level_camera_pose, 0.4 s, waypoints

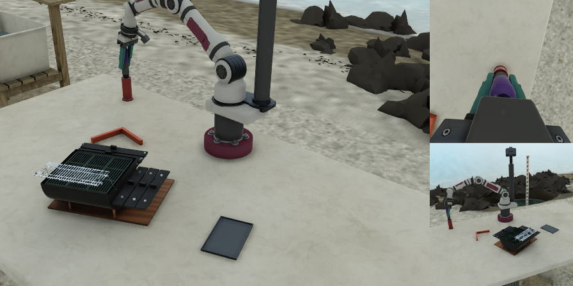R -360 687 1887, -21 97 14, 56 0 83, 29. Camera 839, 1 49 87, 100 -1 0
R410672722479597514556500583029

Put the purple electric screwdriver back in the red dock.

R410673722479597514556500583000
